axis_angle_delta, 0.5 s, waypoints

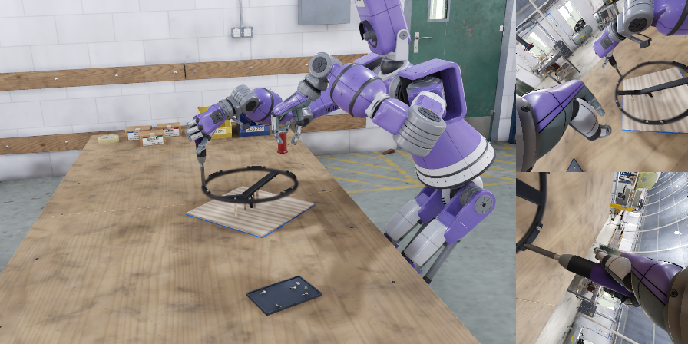R 774 32 261, 86 -32 -39, 33 94 -5, 0, tips 66 95 79, 21 39 86, 5 32 74, -11 25 56. L 493 229 281, 0 0 -100, -96 28 0, 11, tips 15 -28 125, 15 -65 125, 7 -43 74, -10 -40 66. Base. Camera 753 1546 646, -13 -94 -32, -99 15 -4

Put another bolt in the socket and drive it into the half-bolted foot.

right position: 0.2 0.0 -0.8; rotation: 0.41 0.91 -0.11 0.3; thumb: -0.2 0.0 0.1; index: 0.0 0.0 -0.8; middle: 0.1 0.3 -0.9; ring: 0.0 0.4 -0.5
left position: 0.0 0.0 0.0; gripper: 1.1; thumb: 0.0 0.0 0.0; index: 0.0 0.1 -0.1; middle: 0.0 0.0 0.0; ring: 0.0 0.0 0.0
base: 0.0 0.0 0.0
